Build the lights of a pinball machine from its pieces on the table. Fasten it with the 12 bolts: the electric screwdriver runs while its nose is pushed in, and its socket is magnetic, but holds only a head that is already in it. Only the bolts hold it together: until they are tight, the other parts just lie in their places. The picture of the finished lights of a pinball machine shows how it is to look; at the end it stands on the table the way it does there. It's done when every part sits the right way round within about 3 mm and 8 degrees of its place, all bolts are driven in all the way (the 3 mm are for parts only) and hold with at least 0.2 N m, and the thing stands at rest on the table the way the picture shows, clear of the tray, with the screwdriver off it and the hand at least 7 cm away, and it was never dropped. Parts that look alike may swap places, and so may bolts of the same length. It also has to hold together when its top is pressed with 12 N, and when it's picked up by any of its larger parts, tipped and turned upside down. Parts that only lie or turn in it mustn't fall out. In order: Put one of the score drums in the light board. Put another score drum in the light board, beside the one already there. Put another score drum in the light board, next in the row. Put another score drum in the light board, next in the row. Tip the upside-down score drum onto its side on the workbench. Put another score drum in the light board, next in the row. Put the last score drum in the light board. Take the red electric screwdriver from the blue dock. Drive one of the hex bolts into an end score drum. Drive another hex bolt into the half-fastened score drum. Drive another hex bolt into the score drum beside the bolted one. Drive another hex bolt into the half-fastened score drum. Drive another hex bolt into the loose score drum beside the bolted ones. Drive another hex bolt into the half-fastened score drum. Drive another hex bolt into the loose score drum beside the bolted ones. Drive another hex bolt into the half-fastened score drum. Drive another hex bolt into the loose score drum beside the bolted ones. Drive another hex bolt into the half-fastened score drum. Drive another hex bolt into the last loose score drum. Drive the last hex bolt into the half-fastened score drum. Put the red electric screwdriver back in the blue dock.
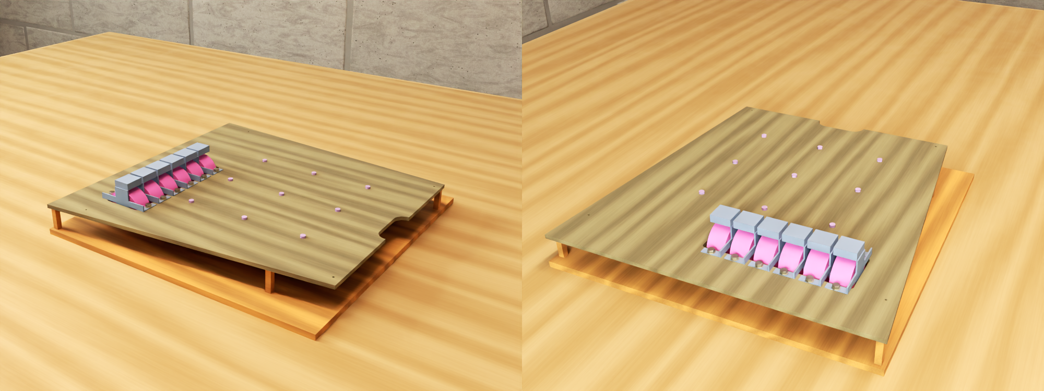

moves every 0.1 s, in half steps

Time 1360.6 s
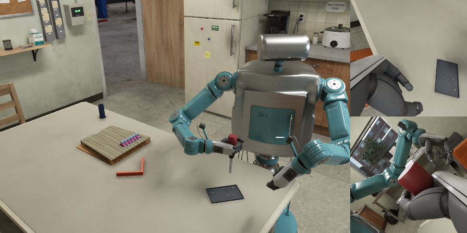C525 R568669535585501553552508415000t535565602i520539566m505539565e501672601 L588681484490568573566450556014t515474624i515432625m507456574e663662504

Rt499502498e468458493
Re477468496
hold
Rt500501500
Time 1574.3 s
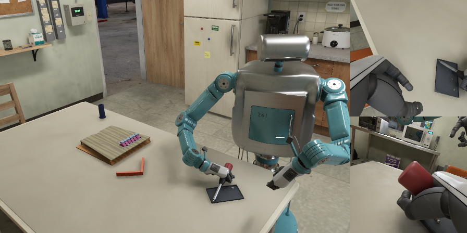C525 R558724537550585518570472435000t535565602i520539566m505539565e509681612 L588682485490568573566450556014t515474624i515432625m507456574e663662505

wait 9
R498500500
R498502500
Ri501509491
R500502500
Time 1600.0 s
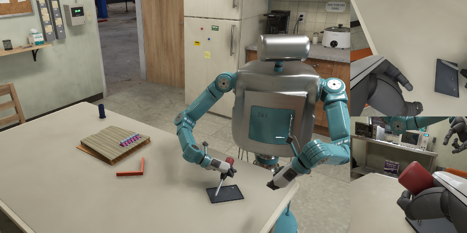C525 R561714537558578523566472430000t535565602i520539566m505539565e508680611 L588682485490568573566450556014t515474624i515432625m507456574e663662505

R534440488524514476500
R533440488524514476500m501508492
R529442489524514476500
R526442487524514476500
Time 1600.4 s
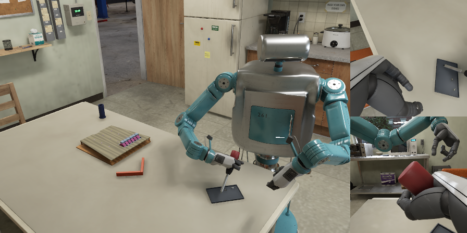C525 R569701534573562529553475419000t535565602i520539566m506539565e509681609 L588682485490568573566450556014t515474624i515432625m507456574e663662505

R522442486524514476500
R520446484525514478500
R517448481525516478500
R517448479522516476500m500508492
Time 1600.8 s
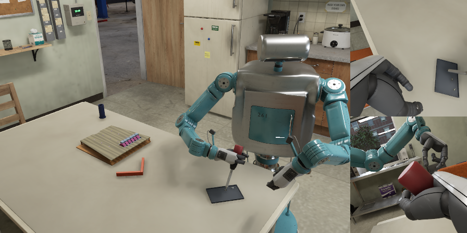C525 R573688531586542530540483410000t535565602i520539566m506539565e509682608 L588682485490568573566450556014t515474624i515432625m507456574e663662505

R515450479522514476500e499498494
R512452478524514476500
R510456478525514478500
R510458478525514478500m499508492
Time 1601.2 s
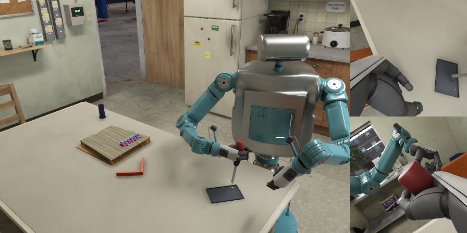C525 R576677526594520526528493404000t535565602i520539566m506539565e510682606 L588682485490568573566450556014t515474624i515432625m507456574e663662505

R508460478523514478500
R507464479521514478500
R503474483515512483500
R501488494509506492500
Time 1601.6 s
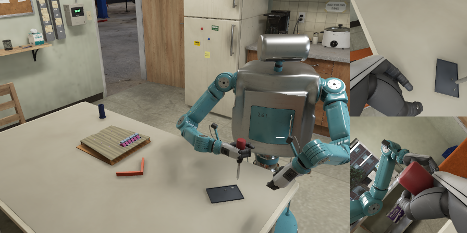C525 R578669521598501519519504402000t535565602i520539566m505539565e510682606 L588682485490568573566450556014t515474624i515432625m507456574e663662505

R500496500
hold
Rm501507491
hold
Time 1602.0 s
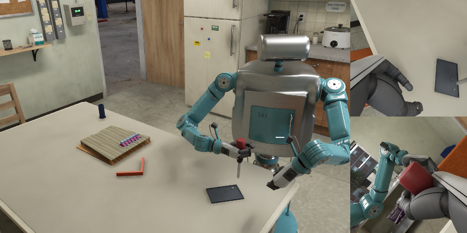C525 R578669521598500518518506402000t535565602i520539566m505539565e510682606 L588682485490568573566450556014t515474624i515432625m507456574e663662505

hold
hold
Rm500508492
hold
hold
hold
hold
hold
Ri501509491
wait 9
Rm500508493 B500499499
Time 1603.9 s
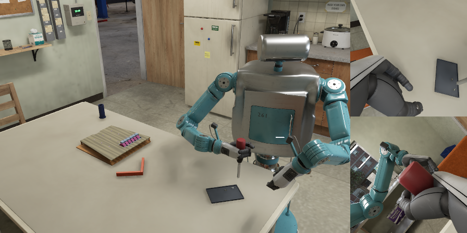C525 R578669521598500518518506402000t535565602i520539566m506539565e510682606 L588682485490568573566450556014t515474624i515432625m507456574e663662505

Ri502509492 B498493495
B495481487
B492468478
Ri501509492 B490456470
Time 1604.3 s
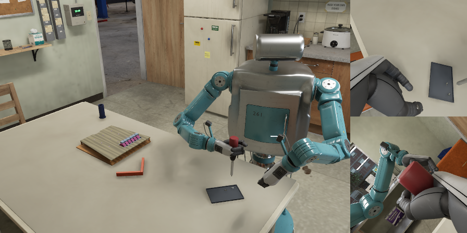C525 R569669527599500515514506401000t535565602i521539566m506539565e504682614 L577682490493568573568450553014t515474624i515432625m507456574e652662507

B487448464
B485444460
B485442459
B485443460
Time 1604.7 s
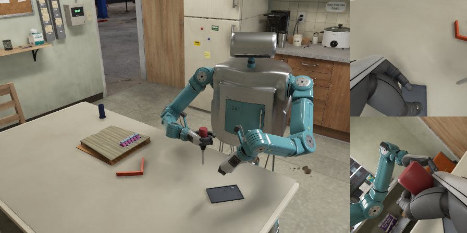C525 R538669549600500502502506400000t535565602i520539566m506539565e485682643 L543681511502568573574450545014t515474624i515432625m507456574e619662519

B486448463
B489457469
B492467477
B495479485
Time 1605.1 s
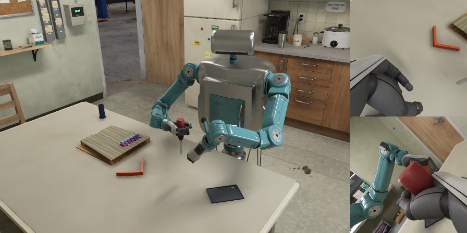C525 R516669569600500493493506400000t535565602i520539566m506539565e472682668 L517681532509568573578450537014t515474624i515432625m507456574e594662532

B498491493
B500492494
B501482488
B501468479
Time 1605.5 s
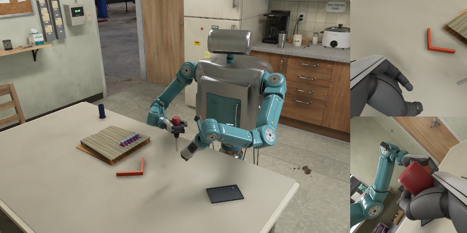C525 R511669574599500490490506401000t535565602i520539566m506539565e468682675 L510682536511568573579450535014t515474624i515432625m507456574e586662535

Rm500508492 B501455472
B501446466
B501441462
B501439461
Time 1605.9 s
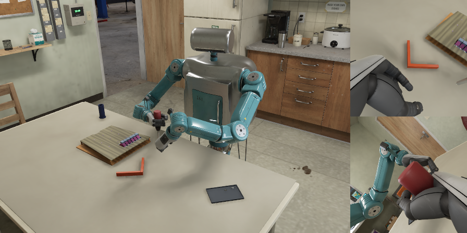C525 R485669595598500480480506402000t535565602i520539566m505539565e454682699 L480682557518568571582450527014t515474624i515432625m507456574e557662548

B500440462
B500446465
B500454470
B501465477
